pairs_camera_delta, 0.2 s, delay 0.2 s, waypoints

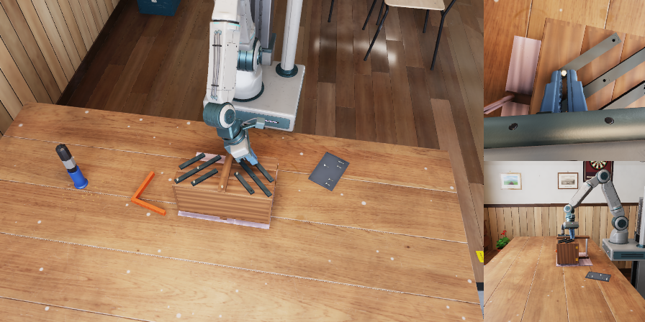R 35 -6 1228, 43 53 73, 10 77 -63, 6. Base. Camera 1937, 0 -60 -80

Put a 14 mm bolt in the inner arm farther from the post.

position x=+0 y=+1 z=+2 rotation rx=-0.5 ry=+0.0 rz=+0.0 grip=-6 | base forward=+0 left=+0 turn_left=+0.0
